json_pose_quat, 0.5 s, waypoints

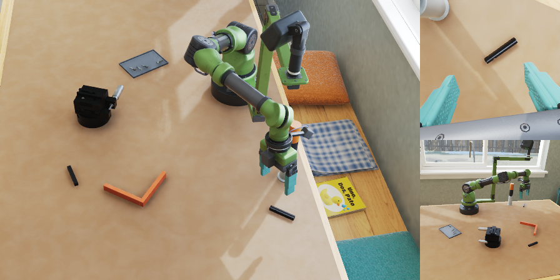R -21 518 116, -8 9 -99, -48 87 12, 88. Camera 364 1585 1354, -13 -70 -70, -99 14 4
{"arm": {"position": [-0.021, 0.518, 0.116], "rotation": [0.027, 0.250, -0.966, -0.053], "gripper": 0.088}}

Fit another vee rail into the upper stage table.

{"arm": {"position": [-0.047, 0.537, 0.038], "rotation": [-0.047, 0.446, -0.893, -0.025], "gripper": 0.093}}
